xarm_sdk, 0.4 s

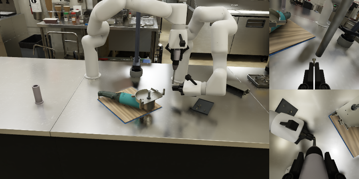R 331 240 279, 18 3 -98, 13 -99 0, 38. L 332 264 73, -33 -92 -20, -91 25 34, 2. Camera 1468 48 674, -88 -3 -48, -5 100 3
right.set_servo_cartesian([330.7, 239.8, 279.3, -179.7, -10.7, 7.2])
right.set_gripper_position(358)
left.set_servo_cartesian([332.2, 263.9, 73.3, 120.5, -66.7, -47.9])
left.set_gripper_position(17)

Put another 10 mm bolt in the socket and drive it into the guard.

right.set_servo_cartesian([330.5, 239.8, 280.6, -179.7, -10.7, 7.2])
right.set_gripper_position(0)
left.set_servo_cartesian([341.4, 288.9, 77.2, 126.5, -65.7, -53.2])
left.set_gripper_position(0)
